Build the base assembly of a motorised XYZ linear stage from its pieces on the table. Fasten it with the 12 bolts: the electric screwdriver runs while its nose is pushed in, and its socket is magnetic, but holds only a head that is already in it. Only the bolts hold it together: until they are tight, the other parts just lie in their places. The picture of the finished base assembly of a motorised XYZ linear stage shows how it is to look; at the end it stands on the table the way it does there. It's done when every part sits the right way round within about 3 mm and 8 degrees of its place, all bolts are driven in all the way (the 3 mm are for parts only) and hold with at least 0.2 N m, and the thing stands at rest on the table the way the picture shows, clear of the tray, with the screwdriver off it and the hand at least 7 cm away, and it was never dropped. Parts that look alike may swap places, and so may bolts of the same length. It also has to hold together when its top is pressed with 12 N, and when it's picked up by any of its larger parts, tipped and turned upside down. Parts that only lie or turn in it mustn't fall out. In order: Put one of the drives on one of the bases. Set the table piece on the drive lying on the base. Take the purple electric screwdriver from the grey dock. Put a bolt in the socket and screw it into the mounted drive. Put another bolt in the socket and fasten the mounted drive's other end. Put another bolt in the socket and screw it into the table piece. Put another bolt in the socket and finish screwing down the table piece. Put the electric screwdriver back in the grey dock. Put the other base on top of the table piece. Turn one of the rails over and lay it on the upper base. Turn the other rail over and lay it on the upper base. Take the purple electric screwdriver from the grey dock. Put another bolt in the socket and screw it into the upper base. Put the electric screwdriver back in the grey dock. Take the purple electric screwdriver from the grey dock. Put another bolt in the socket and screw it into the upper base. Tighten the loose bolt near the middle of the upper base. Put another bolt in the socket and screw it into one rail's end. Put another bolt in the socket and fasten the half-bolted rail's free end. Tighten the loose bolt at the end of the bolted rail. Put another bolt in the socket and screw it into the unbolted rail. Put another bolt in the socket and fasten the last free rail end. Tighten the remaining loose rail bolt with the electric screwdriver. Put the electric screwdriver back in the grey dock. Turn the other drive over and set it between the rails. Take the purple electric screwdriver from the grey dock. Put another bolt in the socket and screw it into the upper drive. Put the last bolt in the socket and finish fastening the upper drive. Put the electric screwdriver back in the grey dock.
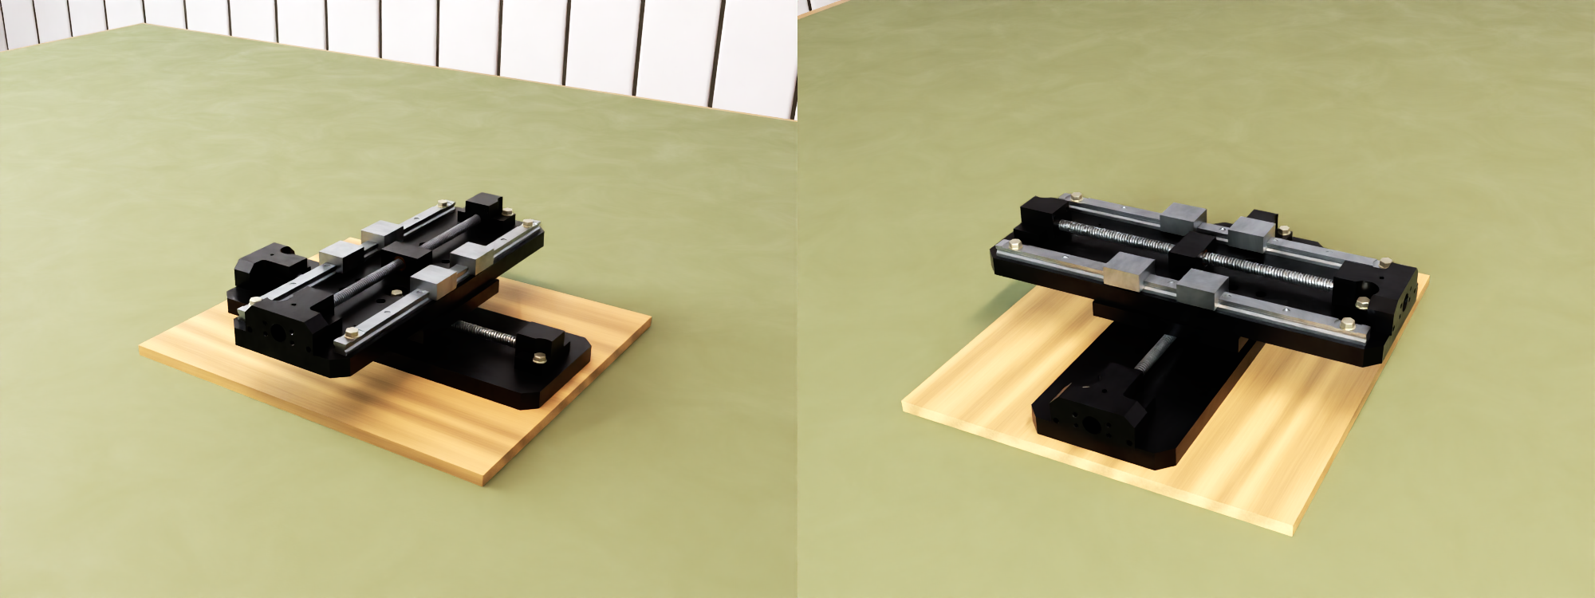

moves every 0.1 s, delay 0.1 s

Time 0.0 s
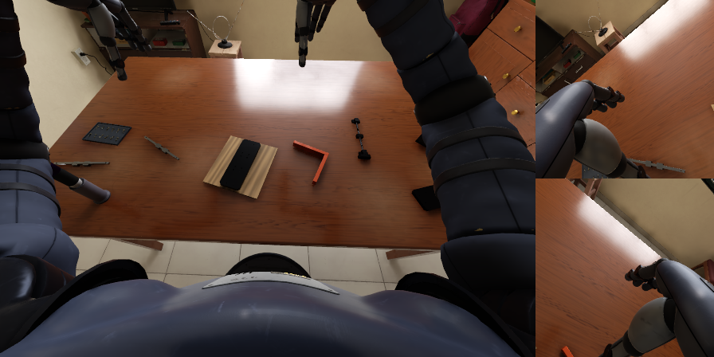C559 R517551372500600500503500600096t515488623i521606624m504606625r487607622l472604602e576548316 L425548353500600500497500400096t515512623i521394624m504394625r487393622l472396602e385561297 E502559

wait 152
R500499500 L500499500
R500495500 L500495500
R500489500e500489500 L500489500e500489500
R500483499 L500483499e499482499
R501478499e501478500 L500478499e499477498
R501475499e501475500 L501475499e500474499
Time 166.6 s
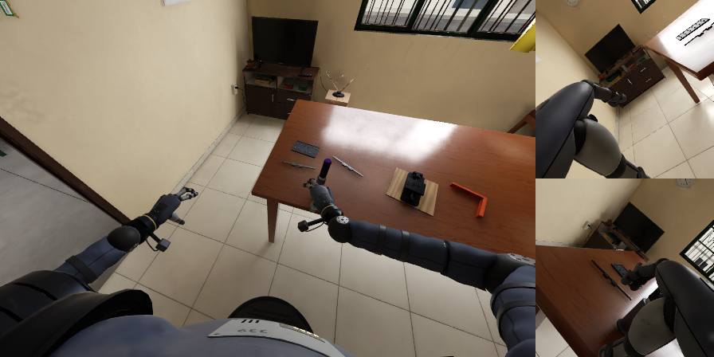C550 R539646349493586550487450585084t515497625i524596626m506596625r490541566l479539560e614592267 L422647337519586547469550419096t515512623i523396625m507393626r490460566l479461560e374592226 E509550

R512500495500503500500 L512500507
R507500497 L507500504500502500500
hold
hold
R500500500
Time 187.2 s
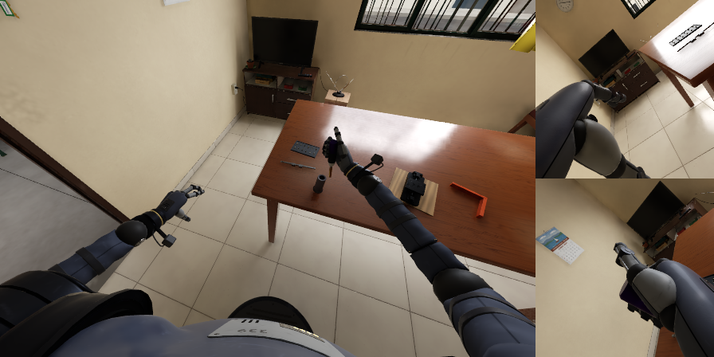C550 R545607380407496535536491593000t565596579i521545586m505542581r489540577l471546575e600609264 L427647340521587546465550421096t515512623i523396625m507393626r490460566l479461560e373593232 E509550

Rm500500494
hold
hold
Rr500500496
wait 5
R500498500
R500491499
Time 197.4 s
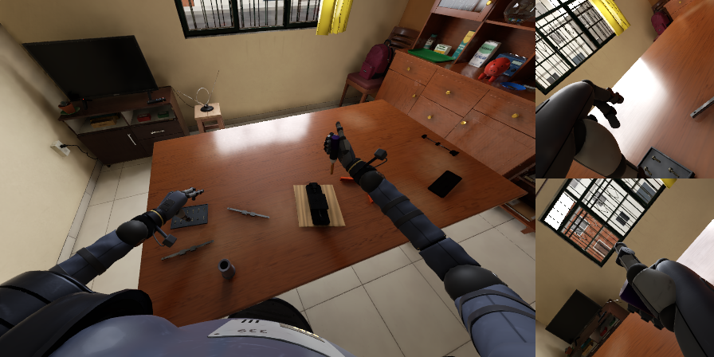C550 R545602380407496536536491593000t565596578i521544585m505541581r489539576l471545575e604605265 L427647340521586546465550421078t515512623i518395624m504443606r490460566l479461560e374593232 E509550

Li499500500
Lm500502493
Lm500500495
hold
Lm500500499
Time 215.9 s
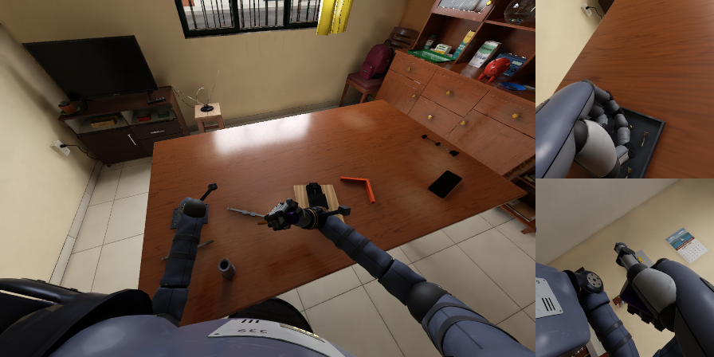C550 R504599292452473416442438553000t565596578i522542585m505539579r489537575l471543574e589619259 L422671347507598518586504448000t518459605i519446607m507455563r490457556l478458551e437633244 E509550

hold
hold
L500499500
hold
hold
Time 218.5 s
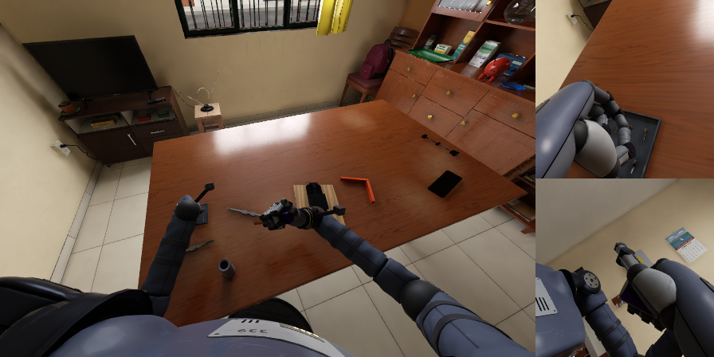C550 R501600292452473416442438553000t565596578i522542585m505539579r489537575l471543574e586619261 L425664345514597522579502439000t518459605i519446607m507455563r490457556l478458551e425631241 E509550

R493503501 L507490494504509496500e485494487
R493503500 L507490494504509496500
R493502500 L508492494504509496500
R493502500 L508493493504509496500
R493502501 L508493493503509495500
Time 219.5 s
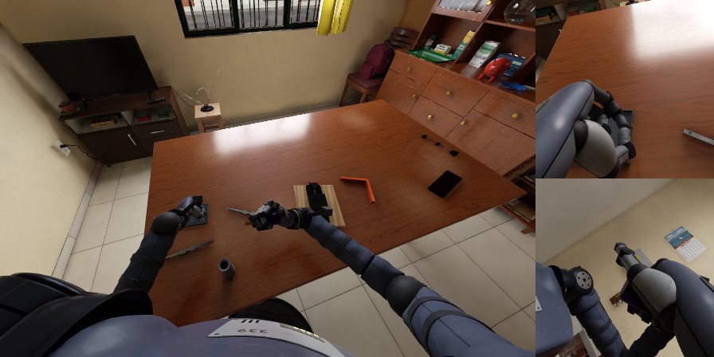C550 R493604293453473416442438553000t565596578i522542585m505539579r489537575l471543574e580621263 L435656339537589525554501416000t519459605i519446607m507455563r490457556l478458551e411625229 E509550

R493502501 L507497494502509495500t501495497
R493503501 L507497494502509495500
R493503501 L508498495502509495500
R493502501 L508498495502509495500
R493501500 L507499494501509494500
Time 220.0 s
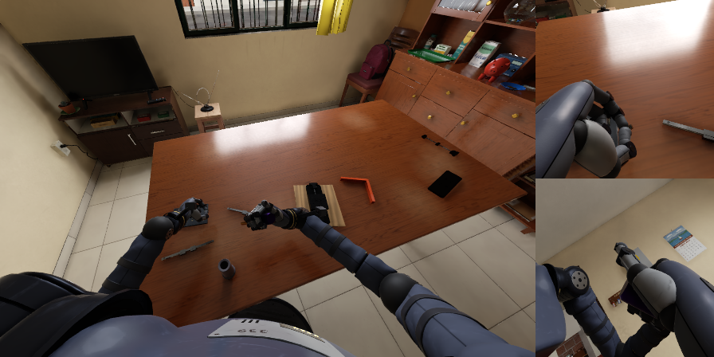C550 R490605294453473416442438553000t565596578i522542585m505539579r489537575l471543574e576621265 L439654336549585521540500408000t519459606i519446607m507455563r490457556l478458551e402620226 E509550

R493502500 L507499495501509494500
R493502501 L507499495501509495500
R493502502 L508500495501509495500
R493502501 L509500494501510494500
R493502501 L509501494501510494500
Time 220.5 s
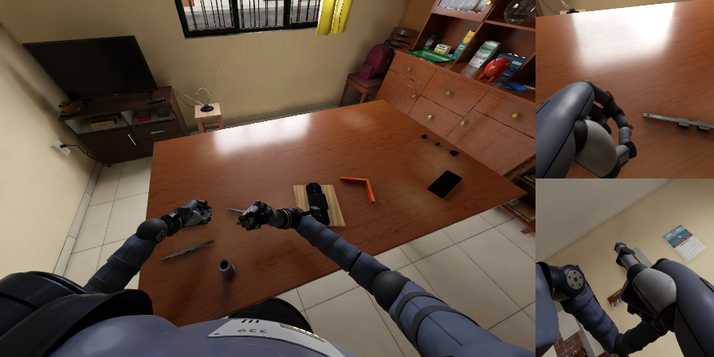C550 R486606295453473416442438553000t565596578i522542585m505539579r489537575l471543574e573621266 L444654333560579514524499403000t519459606i519446607m507455563r490457556l478458551e392613227 E509550

R494502500 L508501495501509494500t500495497
R495503500 L508501496500509494500
R496503501 L509501496500509495500
R497503501 L509500495500509495500e479479520
R498503500 L509500495500509494500
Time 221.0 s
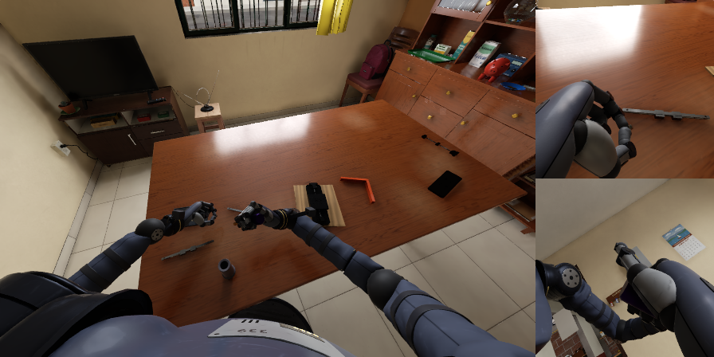C550 R483608295452473416442438553000t565596578i522542585m505539579r489537575l471543574e570622267 L449654330569572503506498400000t519459606i519446607m507455563r490457556l478458551e382604234 E509550

R499503499 L508501495500509494500
R499503499 L507501496499509495500
R499503500 L507501496499509495500
R500502500 L509500495499509494500
R500502499 L509500495499509494500
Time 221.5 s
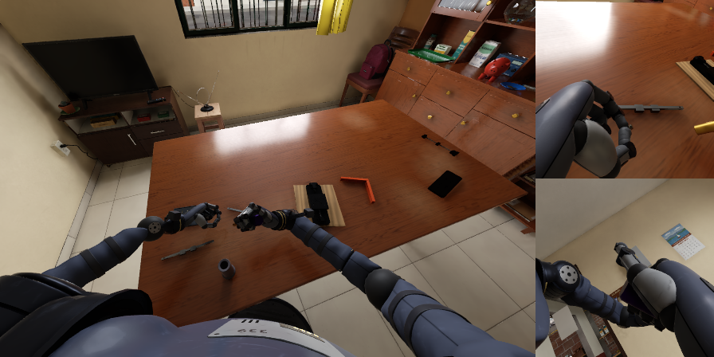C550 R482610295452473416442438553000t565596578i522542585m505539579r489537575l471543574e569622267 L453655327575565490490498401000t519459606i519446607m507455563r490457556l478458551e375596243 E509550

R500502499 L509500495499510495500
R500502500 L509500495498510495500
R500502501 L509500495498509494500
R500502500 L509500495498509494500
R500502499 L508499495498509495500
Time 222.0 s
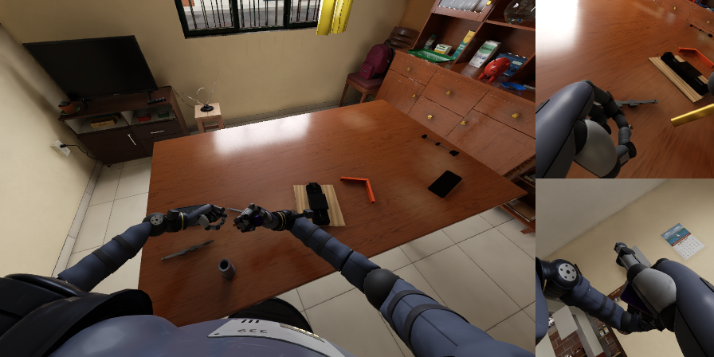C550 R482611295452473416442438553000t565596578i522542585m505539579r489537575l471543574e568622267 L458654324579556475472497404000t519459606i519446607m507455563r490457556l478458551e380604244 E509550

R500502499 L508499495498509496500
R500502500 L509500496498509495500
R500502500 L510501496498509495500
R500502500 L509500496497509495500
L509500496497509496500
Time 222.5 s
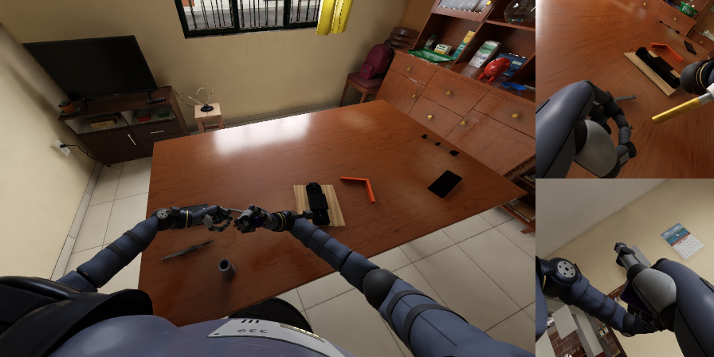C550 R482612295452473416442438553000t565596578i522542585m505539579r489537575l471543574e567622267 L463654321578548460456497410000t519459606i519446607m507455563r490457556l478458551e385609248 E509550

R500500499 L508500497498508496500
L507500497498507497500
L506499497498506497500
L504499498499504498500
L503499499499503499500
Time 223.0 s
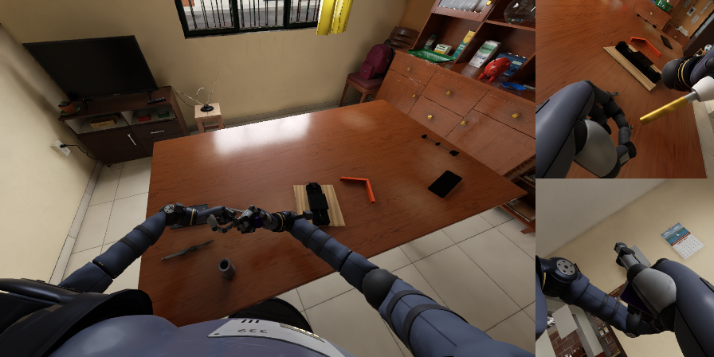C550 R482613295452473416442438553000t565596578i522542585m505539579r489537575l471543574e567622267 L466654319575541448445497417000t519459606i519446607m507455563r490457556l478458551e389612254 E509550

hold
hold
L500500499
hold
hold
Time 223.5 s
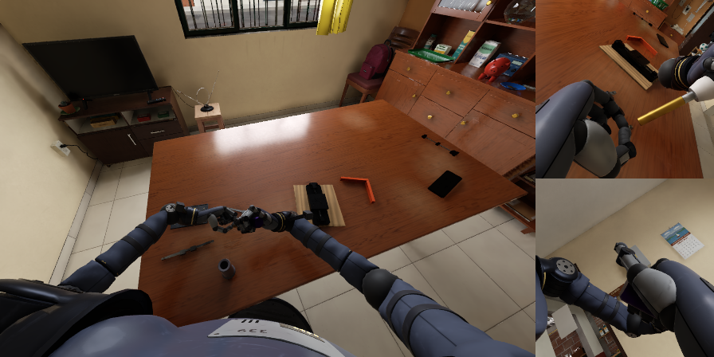C550 R482613295452473416442438553000t565596578i522542585m505539579r489537575l471543574e567622267 L467654319574540446443496418000t519459606i519446607m507455563r490457556l478458551e389612255 E509550

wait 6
Lt500495496
hold
hold
hold
hold
hold
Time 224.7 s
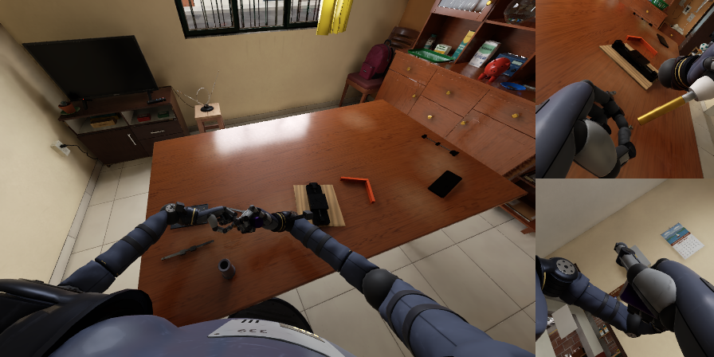C550 R482613295452473416442438553000t565596578i522542585m505539579r489537575l471543574e567622267 L467654319574540447443496418000t519459605i519446607m507455563r490457556l478458551e389612255 E509550

hold
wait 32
L500500500501499499500
L500500500502498499500
L500500499502496499500
L500500499503494498500
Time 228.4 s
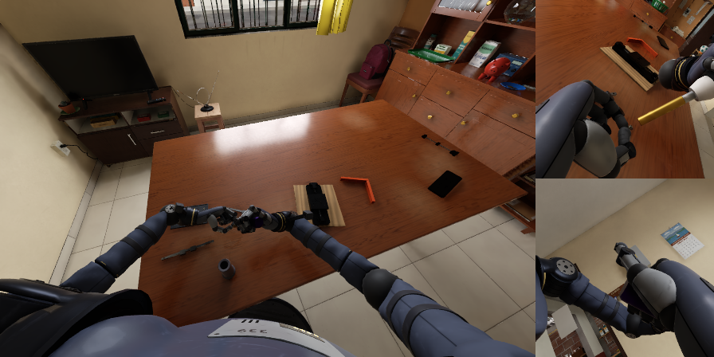C550 R482613295452473416442438553000t565596578i522542585m505539579r489537575l471543574e567622267 L467654319575540448444498417000t518459605i519446607m507455563r490457556l478458551e390613254 E509550

L499500499505492497500
L499500498506491497500
L500500498506490497500
L500500499506490496500
L500500499506489496500
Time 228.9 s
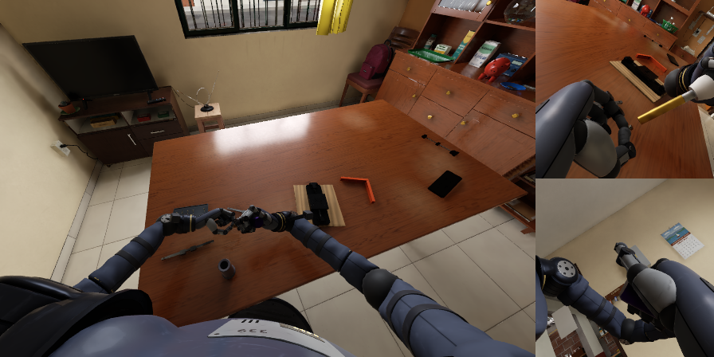C550 R482613295452473416442438553000t565596578i522542585m505539579r489537575l471543574e567622267 L467654319584541463457508410000t518459605i519446607m507455563r490457556l478458551e391614244 E509550

L500500499507489496500
L500500498507490496500
L501500499506490496500
L501500499506489497500
L499500499506490497500
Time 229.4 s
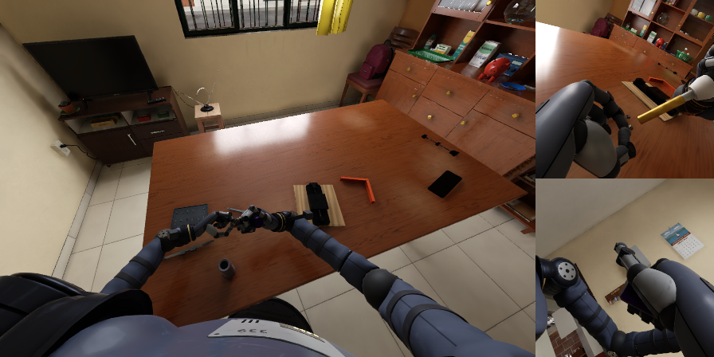C550 R482613295452473416442438553000t565596578i522542585m505539579r489537575l471543574e567622267 L467654320592537485476521405000t518459605i519446607m507455563r490457556l478458551e398618232 E509550

L499500499506490497500
L500500499505491496500e518506483
L501501498505492497500
L501501500505492497500
L501500499505492497500
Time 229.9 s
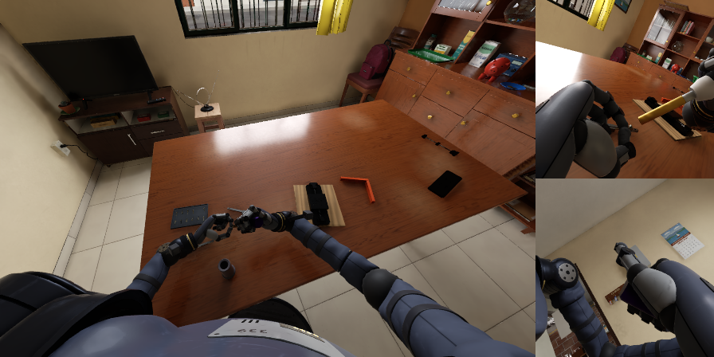C550 R482613295453473416442438553000t565596578i522542585m505539579r489537575l471543574e567622267 L467654320594533505494532405000t518459605i519446607m507455563r490457556l478458551e407622222 E509550

L500500499504493497500
L501500499503495498500
L500500500503496499500
L500500500502497499500
hold
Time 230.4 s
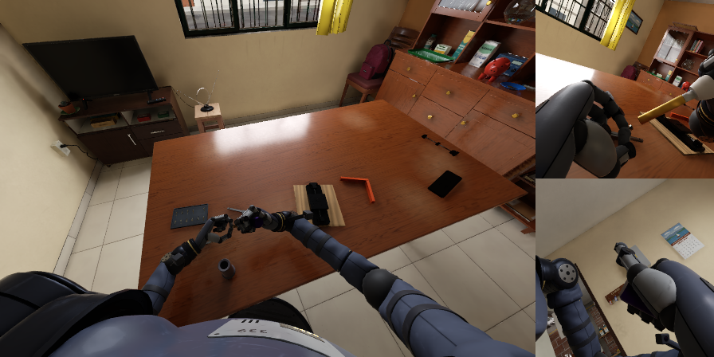C550 R482613295453473416442438553000t565596578i522542585m505539579r489537575l471543574e567622267 L467653320594528518506539408000t518459605i519446607m507455563r490457556l478458551e417624217 E509550

hold
hold
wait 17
Li500503499
hold
hold
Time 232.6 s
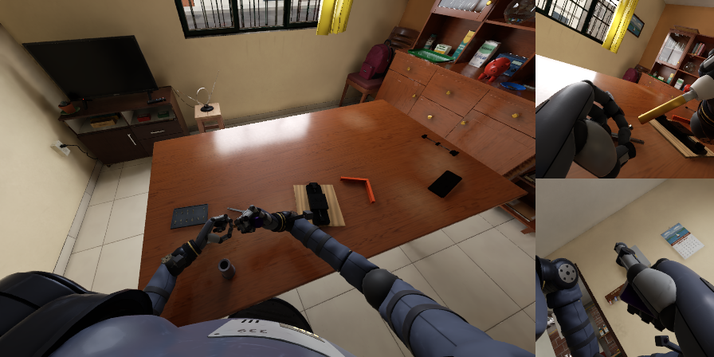C550 R482613295452473416442438553000t565596578i522542585m505539579r489537575l471543574e567622267 L467654320594527520508539408000t518459605i519446607m507455563r490457556l478458551e418624216 E509550

hold
hold
hold
hold
L501498500503502499500
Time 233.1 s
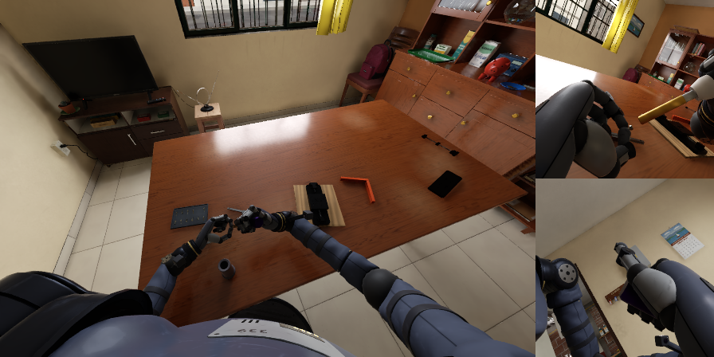C550 R482613295452473416442438553000t565596578i522542585m505539579r489537575l471543574e567622267 L467654320594527520508539408000t518459605i519446607m507455563r490457556l478458551e418624216 E509550

L501496501506504498500
L501496501506505497500
L502496500504505496500
L502497499503504495500
L502498499503503495500
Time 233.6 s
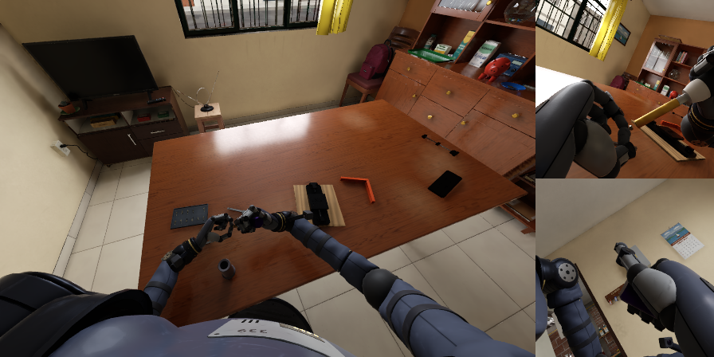C550 R482613295452473416442438553000t565596578i522542585m505539579r489537575l471543574e567622267 L468652320597521515504546411000t518459605i519446607m507455563r490457556l478458551e419626220 E509550

L501498499502502497500
L501498499501502498500
L501498499
hold
L502499500
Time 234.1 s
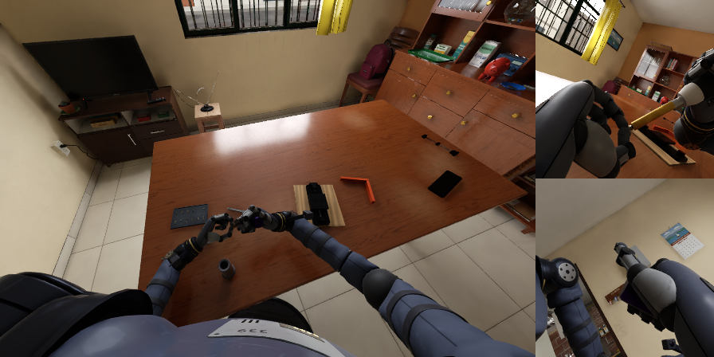C550 R482613295452473416442438553000t565596578i522542585m505539579r489537575l471543574e567622267 L468650320598516512503548413000t518459605i519446607m507455563r490457556l478458551e420627222 E509550

hold
hold
L501500500
L501500501
hold
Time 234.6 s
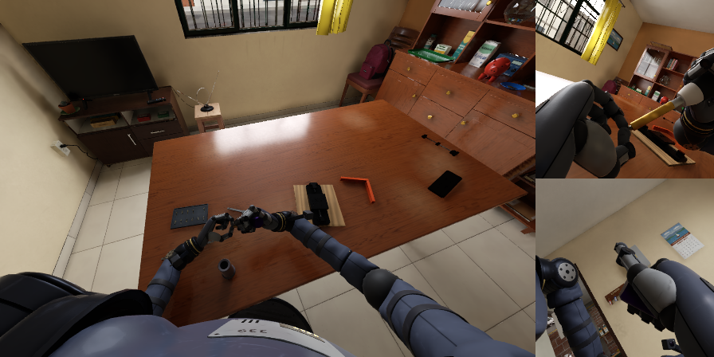C550 R482613295452473416442438553000t565596578i522542585m505539579r489537575l471543574e567622267 L469650320598516512503548412000t518459605i519446607m507455563r490457556l478458551e420627222 E509550

L500500500499498502500
L500500499497497504500t501494496i501504498
L500499499497496505500
L500499498497496505500
L500499499497496505500
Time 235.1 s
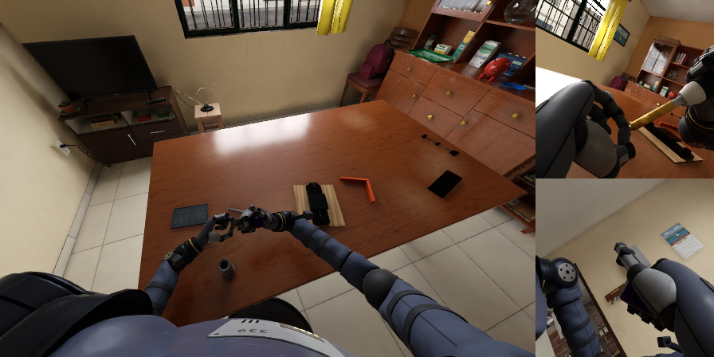C550 R482613295452473416442438553000t565596578i522542585m505539579r489537575l471543574e567622267 L469651320596522516504545411000t518459605i519446607m507455563r490457556l478458551e420626219 E509550

L500499499497497505500
L500499499497499504500
L499499499498502502500
L499499500497504502500e484496506
R500500500 L500499500496505502500
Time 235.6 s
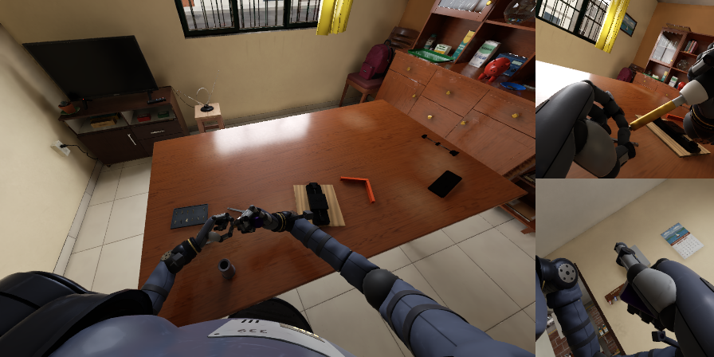C550 R482613295452473416442438553000t565596578i522542585m505539579r489537575l471543574e567622267 L468650320594529516502541409000t518459605i519446607m507455563r490457556l478458551e416624217 E509550

L500499500496507503500
L500499501495509503500
L501500501494509503500
L500500501495508504500
L500500501495509504500
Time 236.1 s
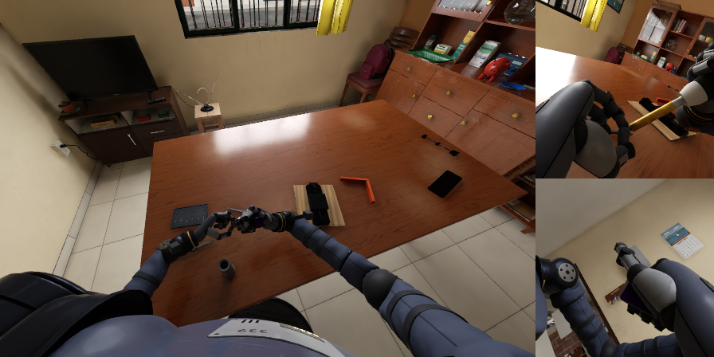C550 R482613295452473416442438553000t565596578i522542585m505539579r489537575l471543574e567622267 L469651319594535499487532406000t518459605i519446607m507455563r490457556l478458551e405621223 E509550

L500499501494509504500
L500499500494509504500
L501499500495509503500e482491521
L500499500495509503500
L500499501495508504500
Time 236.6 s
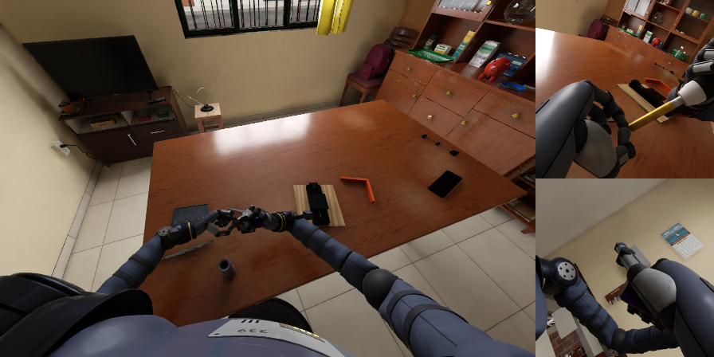C550 R482613295452473416442438553000t565596578i522542585m505539579r489537575l471543574e567622267 L469651319590540480470521407000t518459605i519446607m507455563r490457556l478458551e395617234 E509550

L500499501494508504500
L500500501494509504500
L500500501495509504500
L500500501495509503500
L500500501494509503500
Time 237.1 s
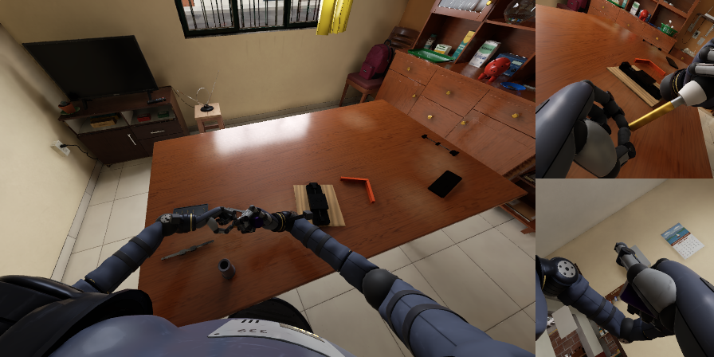C550 R482613295452473416442438553000t565596578i522542585m505539579r489537575l471543574e567622267 L469651319583543464456510411000t518459605i519446607m507455563r490457556l478458551e389613245 E509550

L500500501494509504500
L500500501495509504500
L501500500495509504500
L501499500495509504500
L500499501495509503500
